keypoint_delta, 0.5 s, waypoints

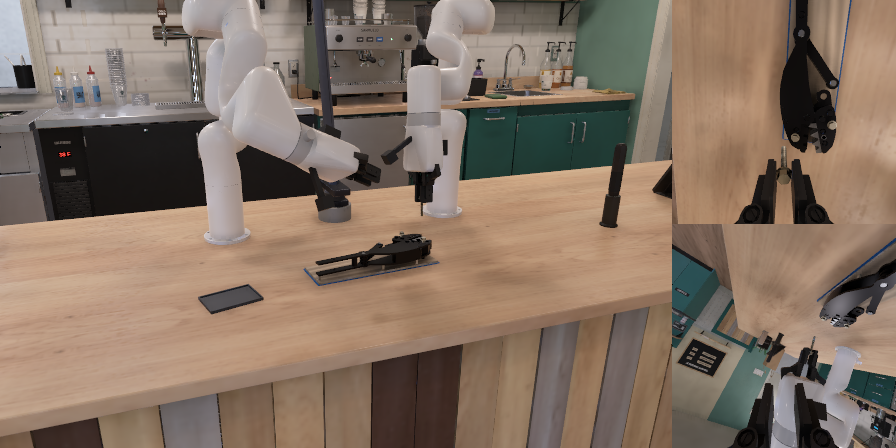R 57 253 1044, 81 46 38, -57 42 70, 19. L 201 333 1198, 1 98 -18, -43 17 89, 13. Camera 1268, 0 32 95, 100 1 0

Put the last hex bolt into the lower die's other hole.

R404440498474545494474537485 L489554523505499532493510553
